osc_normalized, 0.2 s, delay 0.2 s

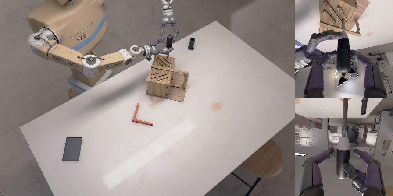R 544 218 1064, 50 85 -19, -86 50 0, 50, tips 0 -34 146, 0 33 146. L 544 224 1098, 42 -49 -77, 75 66 -1, 28, tips 0 22 145, 0 -23 146. Base. Camera 996 -780 2135, -28 47 -84, 85 52 0

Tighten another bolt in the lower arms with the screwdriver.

[-0.033, 0.010, -0.026, 0.000, 0.000, 0.000, 0.20, 0.000, 0.000, 0.000, 0.000, 0.000, 0.000, -0.028, 0.014, -0.021, 0.000, 0.000, 0.000, 0.79, 0.000, 0.000, 0.000, 0.000, 0.000, 0.000, 0.000, 0.000, 0.000]
